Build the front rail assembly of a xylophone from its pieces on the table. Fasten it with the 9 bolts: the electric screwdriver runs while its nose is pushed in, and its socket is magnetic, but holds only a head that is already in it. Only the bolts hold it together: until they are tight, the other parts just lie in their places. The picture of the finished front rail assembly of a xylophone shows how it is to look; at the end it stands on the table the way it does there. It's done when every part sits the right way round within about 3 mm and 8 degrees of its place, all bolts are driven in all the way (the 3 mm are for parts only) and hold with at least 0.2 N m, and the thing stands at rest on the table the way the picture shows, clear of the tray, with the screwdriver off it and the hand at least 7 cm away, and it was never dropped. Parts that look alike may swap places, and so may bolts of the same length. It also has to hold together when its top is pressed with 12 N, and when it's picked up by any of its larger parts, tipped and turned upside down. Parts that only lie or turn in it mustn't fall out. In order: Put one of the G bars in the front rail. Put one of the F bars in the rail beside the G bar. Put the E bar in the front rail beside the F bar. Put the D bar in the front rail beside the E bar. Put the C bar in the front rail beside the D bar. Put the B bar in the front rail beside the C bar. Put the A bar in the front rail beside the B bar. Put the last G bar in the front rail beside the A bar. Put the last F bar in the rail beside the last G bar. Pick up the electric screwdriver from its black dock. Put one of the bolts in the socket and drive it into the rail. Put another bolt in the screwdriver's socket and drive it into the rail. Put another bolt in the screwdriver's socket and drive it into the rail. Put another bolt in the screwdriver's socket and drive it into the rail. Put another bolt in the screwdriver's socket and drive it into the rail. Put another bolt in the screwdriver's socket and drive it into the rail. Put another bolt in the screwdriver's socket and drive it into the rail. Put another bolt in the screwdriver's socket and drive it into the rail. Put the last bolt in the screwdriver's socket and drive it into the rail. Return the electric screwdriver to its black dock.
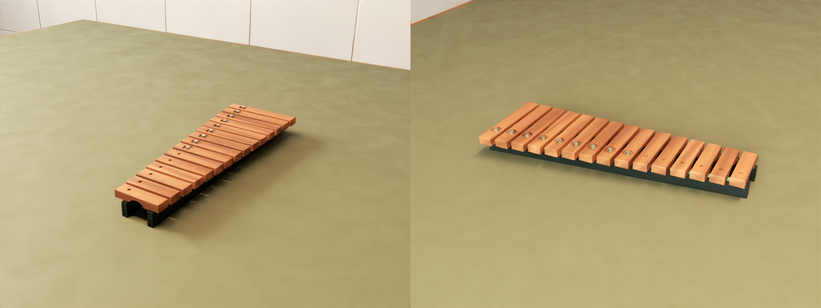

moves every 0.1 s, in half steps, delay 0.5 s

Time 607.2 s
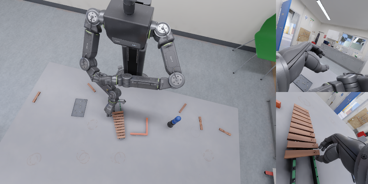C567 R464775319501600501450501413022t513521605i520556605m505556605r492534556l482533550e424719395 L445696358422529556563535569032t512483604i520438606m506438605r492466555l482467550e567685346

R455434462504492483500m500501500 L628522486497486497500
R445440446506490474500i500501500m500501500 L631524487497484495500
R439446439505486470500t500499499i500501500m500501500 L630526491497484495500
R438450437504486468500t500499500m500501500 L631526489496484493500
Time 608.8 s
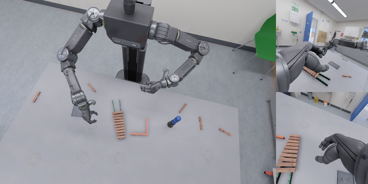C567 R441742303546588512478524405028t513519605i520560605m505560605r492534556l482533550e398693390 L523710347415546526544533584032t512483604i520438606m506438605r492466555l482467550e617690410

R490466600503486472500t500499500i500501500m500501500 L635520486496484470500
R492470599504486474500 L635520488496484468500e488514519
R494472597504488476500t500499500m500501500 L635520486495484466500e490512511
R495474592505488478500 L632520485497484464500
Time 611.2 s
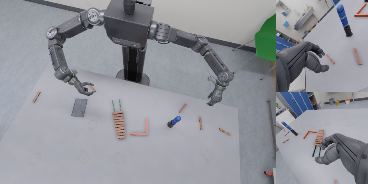C567 R436722347577557529513531406033t513516605i520562605m505562605r492534556l482533550e373689427 L637730331500600500522500598034t512484604i520437606m506437605r492466555l482467550e617690423

hold
B500501499
B498507496
B494516491
B491527485
B488536480
B485545476
B483552472
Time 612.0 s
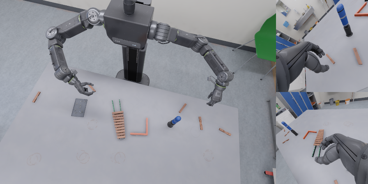C567 R435722347577557529512531406033t513516605i520562605m505562605r492534556l482533550e373689427 L637730331500600500521500598034t512484604i520437606m506437605r492466555l482467550e617690422

B481557468
B480561465
B480563465
B480564465
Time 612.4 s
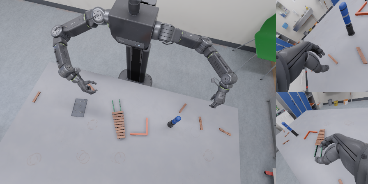C567 R442722350578557526509531405033t513516605i520562605m505562605r492534556l482533550e384689433 L643729327500600500525500597034t512484604i520437606m506437605r492466555l482467550e627690418

B480562466
B481558467
B483553470
B485547474
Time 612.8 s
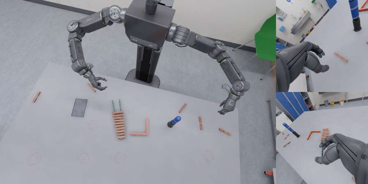C567 R456722356580557520501531405033t513516605i520562605m505562605r492534556l482533550e408689445 L655730317500600500533500594034t512484604i520437606m506437605r492466555l482467550e649690408

B487539478
B490529483
B494519489
B497509495
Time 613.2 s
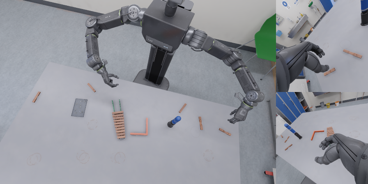C567 R476722362581557511491531405033t513516605i520562605m505562605r492534556l482533550e436690455 L669730302500600500542500591034t512484604i520437606m506437605r492466555l482467550e672690394

hold
hold
hold
hold
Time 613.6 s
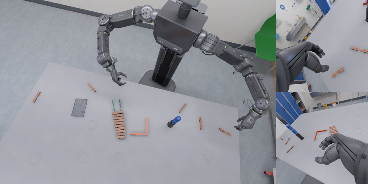C567 R490722365582557505484531406033t513516605i520562605m505562605r492534556l482533550e455689460 L678730291500600500549500587034t512484604i520437606m506437605r492466555l482467550e686690383

hold
hold
hold
hold
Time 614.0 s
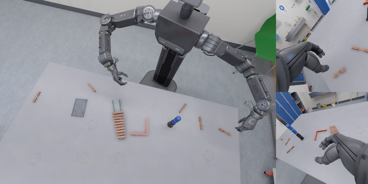C567 R491722365582557504483531406033t513516605i520562605m505562605r492534556l482533550e457689461 L679729289500600500550500586034t512484604i520437606m506437605r492466555l482467550e688690382

hold
hold
hold
hold
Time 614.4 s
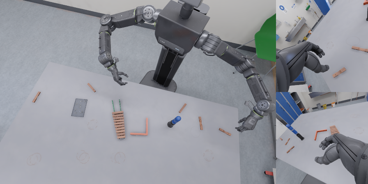C567 R492722365582557504483531406033t513516605i520562605m505562605r492534556l482533550e457689461 L679730289500600500550500586034t512484604i520437606m506437605r492466555l482467550e688690382

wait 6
L501516504
L501538504
L501570506
L503594505
L504610507
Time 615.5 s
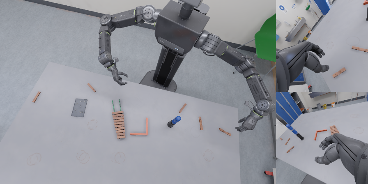C567 R492722365582557504483531406033t513516605i520562605m505562605r492534556l482533550e457689461 L679730289500600500550500586034t512484604i520437606m506437605r492466555l482467550e688690382

L502614508
L500602506
L500584506e482528492
L501554504
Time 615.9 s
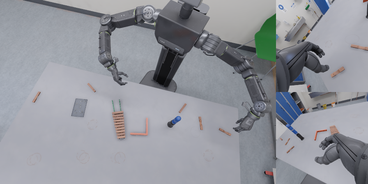C567 R492722365582557504483531406033t513516605i520562605m505562605r492534556l482533550e457689461 L679737289500600500550500586034t512484604i520437606m506437605r492466555l482467550e687692382

hold
hold
hold
hold
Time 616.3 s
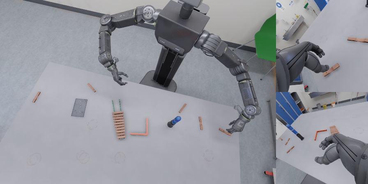C567 R492722365582557504483531406033t513516605i520562605m505562605r492534556l482533550e457689461 L680757290500600500550500586034t512484604i520437606m506437605r492466555l482467550e683699381

hold
hold
hold
hold
hold
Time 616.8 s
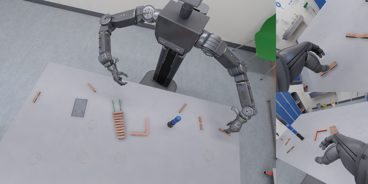C567 R492722365582557504483531406033t513516605i520562605m505562605r492534556l482533550e457689461 L680762290500600500550500587034t512484604i520437606m506437605r492466555l482467550e682701380

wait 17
L500512502
L500528502
L501548504
L501564504
L501566504
L500562502
L500550502
L500540502
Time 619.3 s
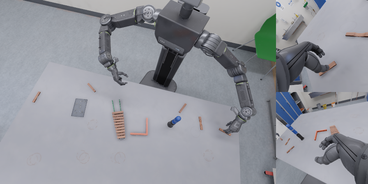C567 R492722365582557504483531406033t513516605i520562605m505562605r492534556l482533550e457689461 L680765290500600500550500587034t512484604i520437606m506437605r492466555l482467550e681702380

L500526502
hold
hold
hold
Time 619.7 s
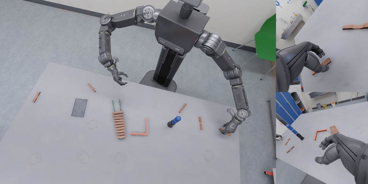C567 R492722365582557504483531406033t513516605i520562605m505562605r492534556l482533550e457689461 L680775290500600500550500587034t512484604i520437606m506437605r492466555l482467550e677707377

Lt500498500i500502500m500502500
Lt500495500i500505500m500505500
Li500506500
Lm500505500
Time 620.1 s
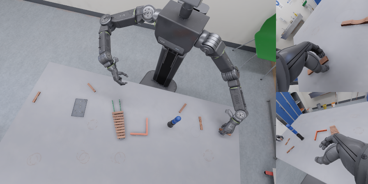C567 R491722365582557504483531406033t513516605i520562605m505562605r492534556l482533550e457689461 L680780290500600500550500587034t512484604i520438606m506438605r492466555l482467550e674709375

Lt500495500i500507500m500505500
Lt500496500i500507499m500505500
L501502506t500495500i500508499m500505500
L501502506t500496500i500509499m500505500
L501500504t500496500m500505500
Lt500498500i500505500m500501500
